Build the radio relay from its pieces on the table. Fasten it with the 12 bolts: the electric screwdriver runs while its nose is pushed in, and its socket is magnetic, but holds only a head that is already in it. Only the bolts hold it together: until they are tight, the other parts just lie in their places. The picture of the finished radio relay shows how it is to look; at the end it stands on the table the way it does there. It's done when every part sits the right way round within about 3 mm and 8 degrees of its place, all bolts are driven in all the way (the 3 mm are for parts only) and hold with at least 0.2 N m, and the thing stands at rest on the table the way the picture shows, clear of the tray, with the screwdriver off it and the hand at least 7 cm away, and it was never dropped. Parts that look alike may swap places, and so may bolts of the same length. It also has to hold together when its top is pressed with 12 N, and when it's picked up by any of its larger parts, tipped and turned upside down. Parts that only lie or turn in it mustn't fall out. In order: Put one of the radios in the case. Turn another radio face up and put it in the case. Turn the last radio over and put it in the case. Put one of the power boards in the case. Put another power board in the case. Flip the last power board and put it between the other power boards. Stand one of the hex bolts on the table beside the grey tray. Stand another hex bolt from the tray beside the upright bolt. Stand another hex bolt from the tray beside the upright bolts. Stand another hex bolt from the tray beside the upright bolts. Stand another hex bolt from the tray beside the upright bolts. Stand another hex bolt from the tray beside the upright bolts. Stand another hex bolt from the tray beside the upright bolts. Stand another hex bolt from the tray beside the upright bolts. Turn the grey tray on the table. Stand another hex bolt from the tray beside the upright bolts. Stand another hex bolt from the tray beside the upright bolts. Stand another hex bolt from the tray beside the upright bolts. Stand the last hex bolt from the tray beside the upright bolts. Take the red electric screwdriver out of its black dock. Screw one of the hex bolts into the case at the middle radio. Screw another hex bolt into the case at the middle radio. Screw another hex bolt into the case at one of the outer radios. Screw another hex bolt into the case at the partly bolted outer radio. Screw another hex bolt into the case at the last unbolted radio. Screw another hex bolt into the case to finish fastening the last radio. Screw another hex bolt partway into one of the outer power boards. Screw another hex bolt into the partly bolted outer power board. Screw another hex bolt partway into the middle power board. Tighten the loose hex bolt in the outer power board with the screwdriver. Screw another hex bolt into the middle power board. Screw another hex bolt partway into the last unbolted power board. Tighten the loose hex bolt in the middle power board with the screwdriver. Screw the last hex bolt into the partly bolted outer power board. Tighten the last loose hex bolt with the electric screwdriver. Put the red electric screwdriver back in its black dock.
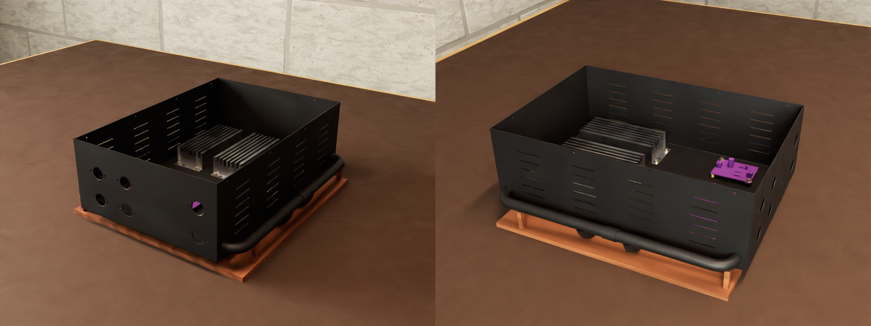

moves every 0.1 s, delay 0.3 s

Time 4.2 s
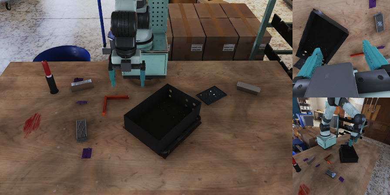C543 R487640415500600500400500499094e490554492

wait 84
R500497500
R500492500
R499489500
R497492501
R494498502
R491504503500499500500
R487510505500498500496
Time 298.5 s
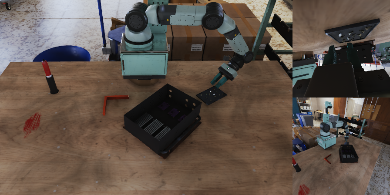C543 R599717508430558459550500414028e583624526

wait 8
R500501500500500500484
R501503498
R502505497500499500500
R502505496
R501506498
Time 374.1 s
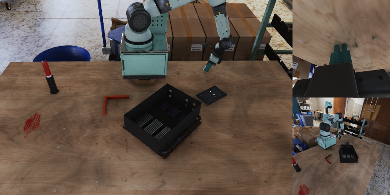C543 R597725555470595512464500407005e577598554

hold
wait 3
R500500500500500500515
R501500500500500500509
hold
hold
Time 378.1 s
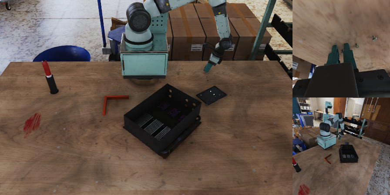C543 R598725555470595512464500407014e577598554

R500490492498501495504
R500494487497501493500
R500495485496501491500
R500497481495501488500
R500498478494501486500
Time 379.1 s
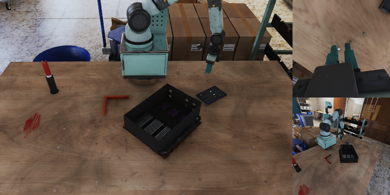C543 R598718544495600502461500408018e571584550

R500500474492502483500
R500500474492502483500
R500499474491502483503
R499499473491503483500
R499498474492502483503
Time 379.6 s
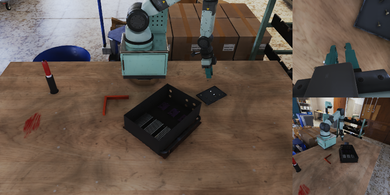C543 R598718529528595487457500410021e569581538

R499500474491502482500
R501500475491502483500
R501501476491502484500
R500500477492502485500
R499500480493502486505
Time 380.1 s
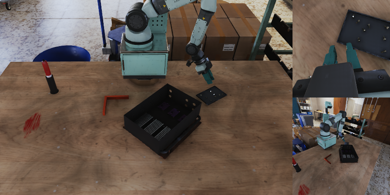C543 R597718516554580472454500411025e573588529

R499499484494501489503
R499500487495501491500
R499500490496501494500
hold
R500500498
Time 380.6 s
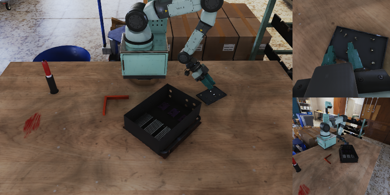C543 R597718505569561462451500413028e578602525

R500500499500500499500
hold
R500500500
hold
hold
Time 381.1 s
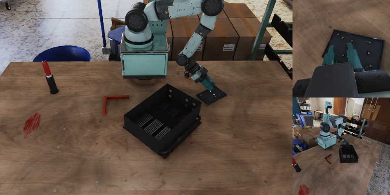C543 R597718503571557460451500413028e579606524

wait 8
R500501500500500500493
R500503500
R499505500
R499506500500500500493
R500506500
R500506500
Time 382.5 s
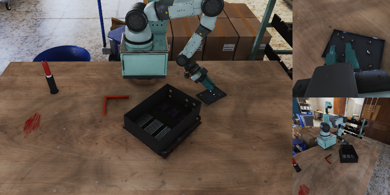C543 R597718503572557460451500413021e579607524

R500505500
R500505500
R500504500
R500503500500500500503
R500502500
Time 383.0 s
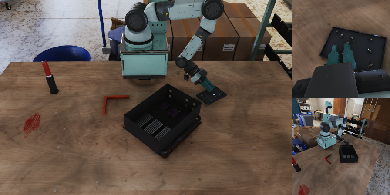C543 R597721503572557460451500413014e580610524

R500502500500500500496
R500502500
R501502500
R501502500
R500500500
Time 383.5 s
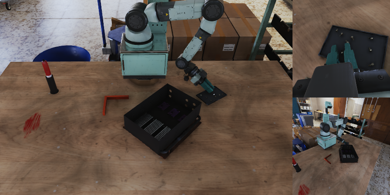C543 R597723503572557460451500413015e580612523

hold
hold
hold
hold
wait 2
R500500500500500500495
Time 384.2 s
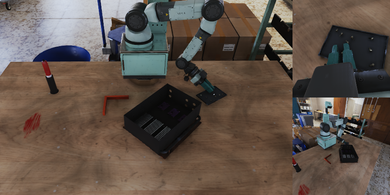C543 R597723503572557460451500413012e581612523

hold
hold
R500500500500500500497
hold
hold
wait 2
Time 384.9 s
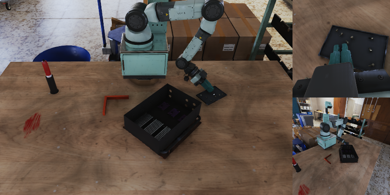C543 R597723503572557460451500413006e581612523

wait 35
R500496500
R500489501501501501500
R501487502502502503500
R502490504503503505500
R503495505504504507500
R503497507505505509500
R504498509507506511500
R505498510509507513500
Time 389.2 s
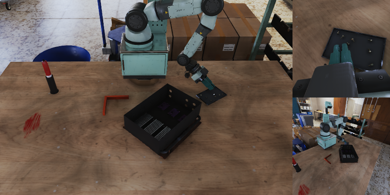C543 R597719504568561459449501414006e579605524

R505499510510508514500
R505500511511509514500
R505500511512509514500
R505500511512509513500
R505500511512509513500
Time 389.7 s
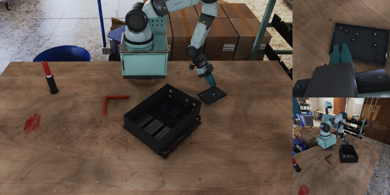C543 R599718508550578462439500421006e574591527

R505500512513509513500
R505500511514509513500
R505500512514508512500
R505500512514508511500
R504500512514509511500
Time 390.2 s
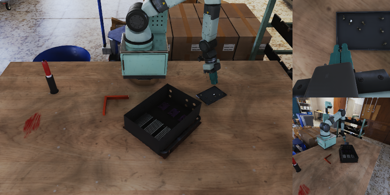C543 R601718513527592472428500430006e571583535

R503500510515509511500
R503501510515509511500
R503501510515509510500
R503501511515508509500
R503502509514507507500
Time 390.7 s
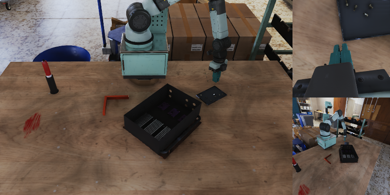C543 R604718520503600496417500444006e573589551

R503503508512506506500
R502504507509505505500
R501505505508505504500
R500509503506503502500
R500513501
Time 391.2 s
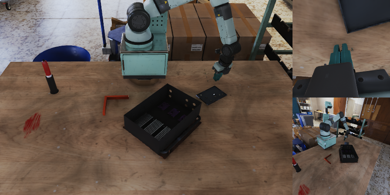C543 R606719524489597521410500455006e577595545

R500511501501501500500
R500506500
hold
hold
hold
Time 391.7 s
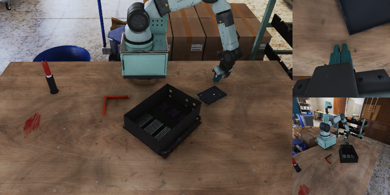C543 R606723526487595529408500460006e579601540

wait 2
R500501500
R500502500
R501503500
R501504500
R500504500
R499503500
R500503500
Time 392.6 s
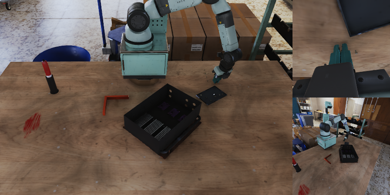C543 R606724526487595529408500460006e579601540

R500503500
R500500500
hold
hold
hold
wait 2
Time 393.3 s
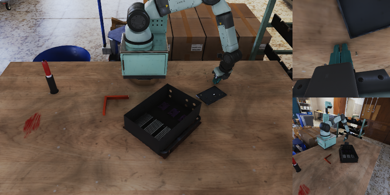C543 R606725526487595529408500460006e580602539

hold
hold
R500500500500500500508
hold
hold
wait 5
